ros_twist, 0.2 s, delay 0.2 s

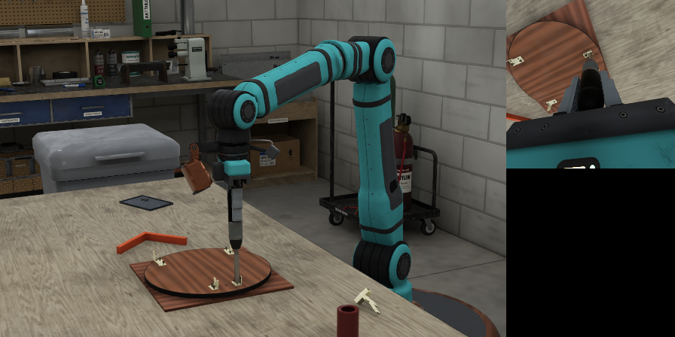R 633 292 181, 1 3 -100, 17 98 4, 31. Camera 1220 1724 644, -39 -89 -23, -91 41 -2

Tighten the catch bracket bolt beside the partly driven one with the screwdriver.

twist: {linear: {x: -0.001, y: -0.001, z: 0.001}, angular: {x: 0.00, y: 0.00, z: 0.00}}
gripper: {position: 0.000}
